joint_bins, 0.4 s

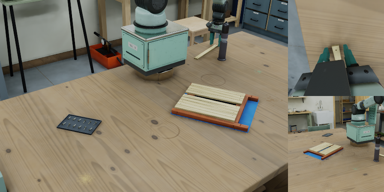R joints -89 65 14 85 -23 32 6, -70 508 23, -1 0 -100, 95 30 -1, 44. Camera 1258 -960 778, -71 50 -50, 58 82 0

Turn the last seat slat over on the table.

127 132 127 126 128 127 128 103
